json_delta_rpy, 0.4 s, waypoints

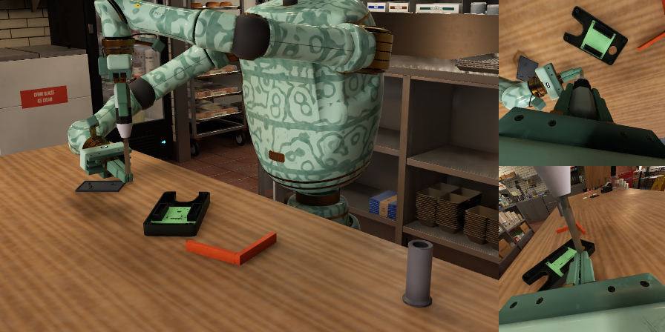R 572 -53 855, 0 97 -26, 100 0 0, 1. L 571 -42 1012, 0 0 -100, 52 86 0, 33. Base. Camera 1209 1150 1266, -61 -74 -28, -76 64 -2

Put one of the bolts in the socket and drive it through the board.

{"right": {"position": {"x": -0.4, "y": -0.5, "z": 0.2}, "rotation": {"roll": 0.1, "pitch": 0.0, "yaw": 0.0}, "grip": 0.00}, "left": {"position": {"x": 0.7, "y": -0.8, "z": 0.0}, "rotation": {"roll": 0.1, "pitch": 0.0, "yaw": -24.1}, "grip": 0.21}, "base": {"forward": -0.1, "left": -0.1, "turn_left": 0.0}}
